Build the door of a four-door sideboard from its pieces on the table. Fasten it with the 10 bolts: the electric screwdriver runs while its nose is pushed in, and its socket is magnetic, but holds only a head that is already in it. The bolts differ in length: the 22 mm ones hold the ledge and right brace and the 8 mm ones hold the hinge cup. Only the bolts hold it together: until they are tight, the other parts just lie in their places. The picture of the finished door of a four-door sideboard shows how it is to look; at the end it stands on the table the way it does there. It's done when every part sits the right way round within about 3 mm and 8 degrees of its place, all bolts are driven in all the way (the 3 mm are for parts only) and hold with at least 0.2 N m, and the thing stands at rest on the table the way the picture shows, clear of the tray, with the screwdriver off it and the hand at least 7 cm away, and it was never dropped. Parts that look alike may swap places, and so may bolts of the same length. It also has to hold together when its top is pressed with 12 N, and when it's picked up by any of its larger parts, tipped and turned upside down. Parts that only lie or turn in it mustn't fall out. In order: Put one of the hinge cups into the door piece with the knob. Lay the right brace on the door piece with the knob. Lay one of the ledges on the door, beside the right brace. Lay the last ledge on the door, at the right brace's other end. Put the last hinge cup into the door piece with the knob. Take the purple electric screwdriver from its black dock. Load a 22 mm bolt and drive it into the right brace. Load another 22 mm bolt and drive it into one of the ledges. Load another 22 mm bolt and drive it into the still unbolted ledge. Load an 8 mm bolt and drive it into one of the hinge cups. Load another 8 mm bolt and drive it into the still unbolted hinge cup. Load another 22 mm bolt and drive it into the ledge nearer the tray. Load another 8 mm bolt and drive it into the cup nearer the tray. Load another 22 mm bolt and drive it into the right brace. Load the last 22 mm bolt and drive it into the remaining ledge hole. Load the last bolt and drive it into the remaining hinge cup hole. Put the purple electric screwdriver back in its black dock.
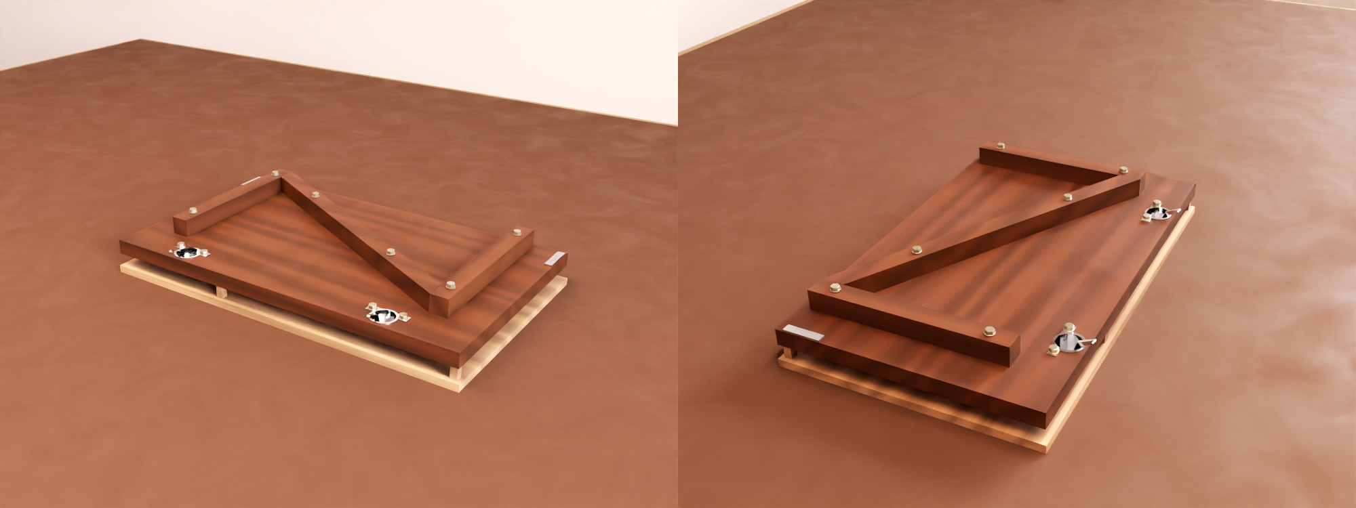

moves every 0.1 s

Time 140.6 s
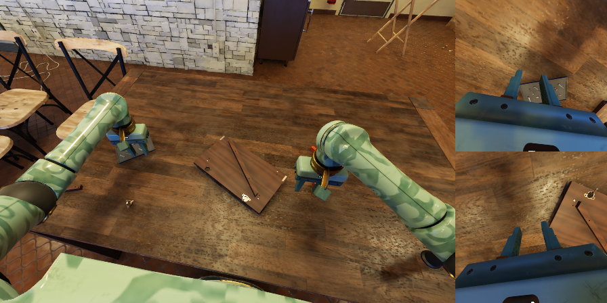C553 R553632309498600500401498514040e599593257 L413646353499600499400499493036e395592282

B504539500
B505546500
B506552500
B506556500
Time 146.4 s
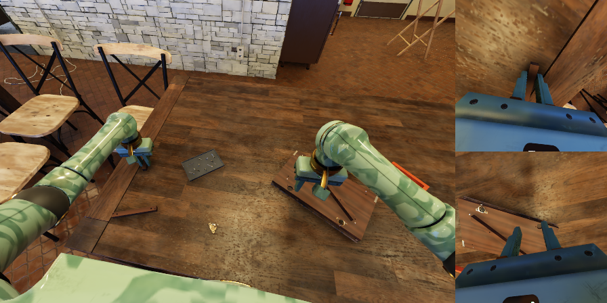C553 R554632309498600500401498514040e599593257 L412663353499600499400499493014e401596281

hold
hold
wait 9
R500499500500500500496 L500499500
R495496501499498503500 L501497500
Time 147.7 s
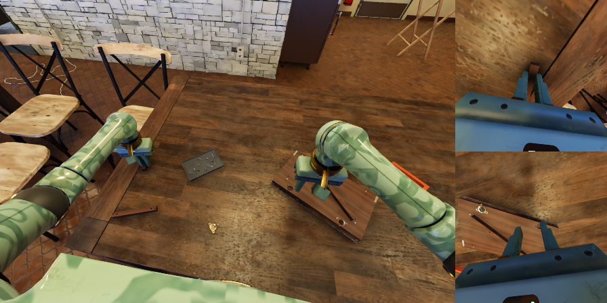C553 R553632309498600499401498514036e599593257 L412663353499600499400499493014e401596281

R489492502499496507500 L501493500
R478483503498492514500 L502487499500502500500
R467474503496488522500 L505482498500505499500
R459468504496486527500e487503510 L513481496501512497500
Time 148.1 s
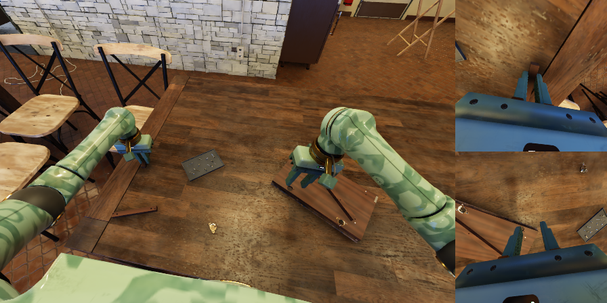C553 R542623310474596493404474501036e598592260 L414657353500600500400500499014e399595281

R454464505498485530500 L520482494502519495500
R455464505499485530500 L528483492503525494500
R458465505500487529500e477507510 L535484491504530493500
R467472505501490523500 L538485490505532492500
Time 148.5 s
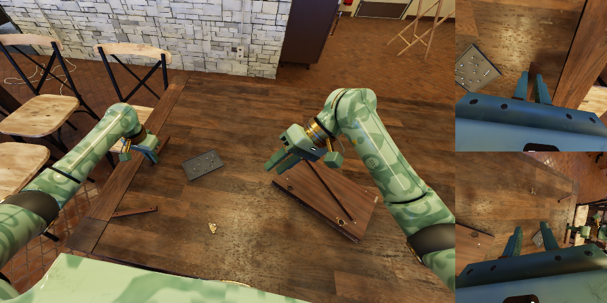C553 R524609313438577482425436483036e589594265 L428650350510599504408508538014e397596278

R478481503501494516500 L537485489506532492500
R489490501501497509500 L537484490508532493500
R496496500 L537484490509532493500e504505496
L537484489509532494500
